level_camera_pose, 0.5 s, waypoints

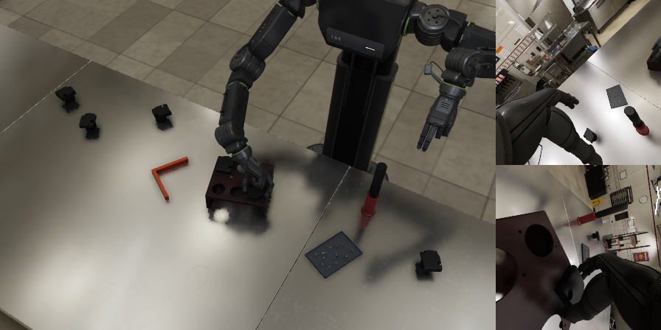R 21 1236 942, -9 87 -48, 98 -2 -22, 56, tips 12 5 104, 20 74 105, 5 74 106, -9 34 55, -18 33 50. L 471 951 907, 0 100 1, 50 -1 87, 81, tips 13 11 103, 20 -89 104, 5 -90 105, -9 -34 56, -18 -33 52. Base. Camera 1326, 0 76 65, 100 0 0
R505809485491587452598498478056t500500500i500500500m500500500r500500500l500500500 L618738477500600501550499587081t500500500i500500500m500500500r500500500l500500500 B500500500

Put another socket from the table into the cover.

R505804486491587452597498477057t500499500 Ll500500498
